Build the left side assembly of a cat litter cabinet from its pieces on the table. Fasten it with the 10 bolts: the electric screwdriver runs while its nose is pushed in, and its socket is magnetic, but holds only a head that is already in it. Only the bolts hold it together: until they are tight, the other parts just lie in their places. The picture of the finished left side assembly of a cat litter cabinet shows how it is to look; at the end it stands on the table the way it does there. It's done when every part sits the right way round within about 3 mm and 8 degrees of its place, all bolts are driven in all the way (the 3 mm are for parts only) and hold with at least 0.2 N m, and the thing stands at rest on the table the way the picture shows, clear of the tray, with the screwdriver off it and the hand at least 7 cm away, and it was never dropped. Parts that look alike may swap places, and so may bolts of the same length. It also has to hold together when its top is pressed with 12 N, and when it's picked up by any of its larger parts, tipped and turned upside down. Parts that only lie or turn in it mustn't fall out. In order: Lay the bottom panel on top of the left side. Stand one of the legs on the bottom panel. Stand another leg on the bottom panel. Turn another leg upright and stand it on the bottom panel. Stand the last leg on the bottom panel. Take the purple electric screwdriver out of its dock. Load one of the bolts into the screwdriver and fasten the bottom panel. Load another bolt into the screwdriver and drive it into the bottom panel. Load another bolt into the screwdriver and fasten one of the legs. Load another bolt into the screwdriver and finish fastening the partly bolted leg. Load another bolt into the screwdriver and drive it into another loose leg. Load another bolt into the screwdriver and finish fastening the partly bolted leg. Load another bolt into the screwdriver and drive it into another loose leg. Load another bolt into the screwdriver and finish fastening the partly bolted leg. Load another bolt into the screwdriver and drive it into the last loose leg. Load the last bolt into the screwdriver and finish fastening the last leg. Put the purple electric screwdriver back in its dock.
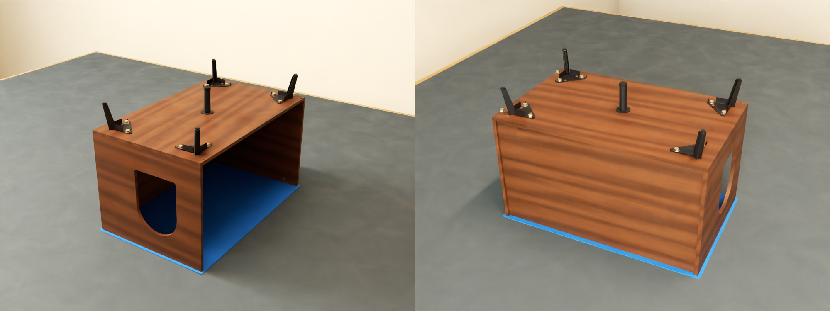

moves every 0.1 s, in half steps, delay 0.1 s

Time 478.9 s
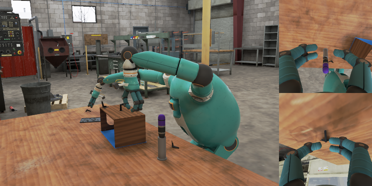C512 R392629750455589495509500400018t500482629i512516631m488517631e491564743 L488571509500600501447500585038t500528630i512473631m488473631e559535501

R500500500
hold
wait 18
R497506499
R493516497500498500500
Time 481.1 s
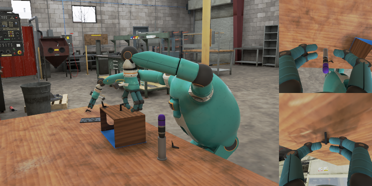C512 R391630751454589496509500400018t500482629i512516631m488517631e491565743 L488571509500600501447500585038t500528630i512473631m488473631e559535501

R490522495
R490522495500498500500
R491520497
R493518500
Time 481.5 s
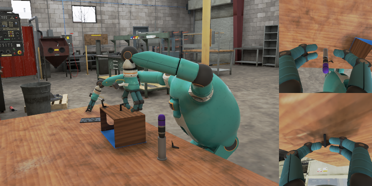C512 R390634750455589495510500401018t500482629i512516631m488517631e489568740 L488571509500600501447500585038t500528630i512473631m488473631e559535501

R494514499
R494512499
R496510498
hold
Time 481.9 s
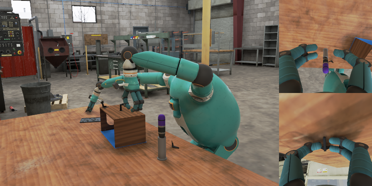C512 R388638749454589495510500401017t500482629i512516630m488517631e487571737 L488571509500600501447500585038t500528630i512473631m488473631e559535501

Ri500502501
hold
Ri500502502
Ri500502502
hold
Rt500502500i500500502m500498499
R498502501t500502499i500500501
R498500501t500505498i500498500m500496498
Rt500506497i500496499m500494498
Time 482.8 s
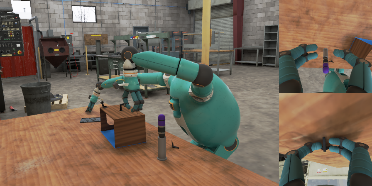C512 R388638749455589495510500401015t500483629i512516629m488516630e486571737 L488571509500600501447500585038t500528630i512473631m488473631e559535501

R500500500t500507496i500495498m500494497
Ri500495498m500495498
Rt500504499i500496499m500496499
Ri500496499
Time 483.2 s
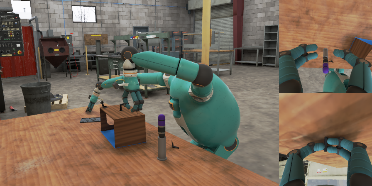C512 R388638749455589495510500401004t500490626i512512628m488510628e486571737 L488571509500600501447500585038t500528630i512473631m488473631e559535501

R500498500t500504499m500496499
R501488502t500505499i500496499m500495499
R503474501t500505498i500495499
R504466502t500506498m500495498
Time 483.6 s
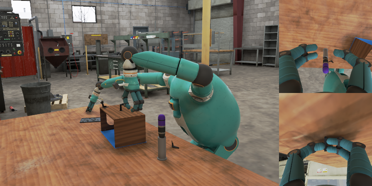C512 R388637750455589495510500401003t500490627i512511629m488510629e487571737 L488571509500600501447500585038t500528630i512473631m488473631e559535501

R506468501t500506497i500495498m500494497
R503480501
Rt500507496i500494497
hold
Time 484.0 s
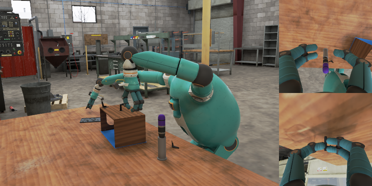C512 R389631750454589495510500401002t500491628i512510630m488509630e488567740 L488571509500600501447500585038t500528630i512473631m488473631e559535501

Ri500494498
Ri500495498
hold
hold
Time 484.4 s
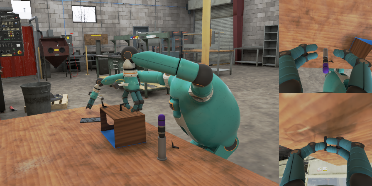C512 R389631750454589495510500401002t500491628i512510630m488509630e488567739 L488571509500600501447500585038t500528630i512473631m488473631e559535501

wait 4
R502490499498500501500
R506476498
R516464492490508499500
R529464479478516500500
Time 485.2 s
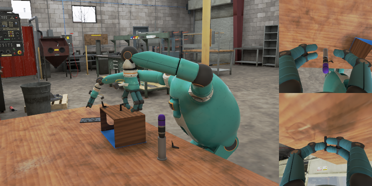C512 R390627749454589494510498400002t500491628i512510630m488509630e489565741 L488571509500600501447500585038t500528630i512473631m488473631e559535501

R544474462463526498500
R558490446449536495500
R566500436440542492500
R571500433437542488500t500507495
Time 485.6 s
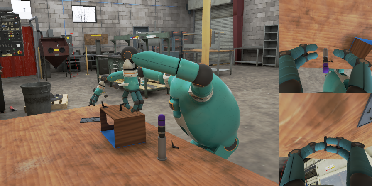C512 R400623740453586478487469406002t500491628i512510630m488509630e499559750 L488571509500600501447499585038t500528630i512473631m488473631e559535501

R572498432436542482500
R574498430435540478500m500494498
R573498429436538475500
R573500429437536472500
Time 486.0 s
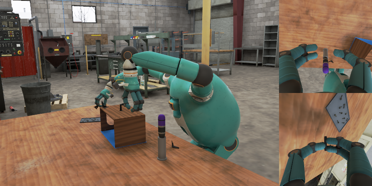C512 R416622724453576455456436437002t500491628i512510630m488509630e512554759 L488571509500600501447499585038t500528630i512473631m488473631e559535501

R570500428438534467500
R569500429438530464500
R567500428439528461500
R569500429439526458500
